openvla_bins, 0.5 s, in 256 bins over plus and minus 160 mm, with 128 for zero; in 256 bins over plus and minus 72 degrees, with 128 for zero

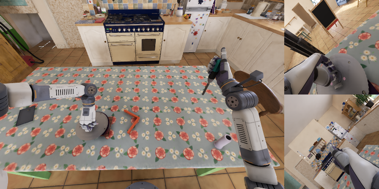R 292 -158 511, -75 -54 38, 66 -64 39, 0, tips 65 95 80, 22 47 76, 5 45 73, -11 42 70, -29 42 71. L -305 183 647, 0 69 73, 4 -72 69, 11, tips 15 -35 124, 23 -61 125, 7 -61 125, -10 -44 56, -22 -42 51. Base. Camera 1445, 0 -68 -73

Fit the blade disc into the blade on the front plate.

128 128 128 128 128 128 0 128 128 128 128 126 125 128 127 126 128 127 126 129 127 126 128 128 128 128 128 128 44 128 130 128 128 128 128 128 128 128 128 131 135 128 130 135 128 128 128
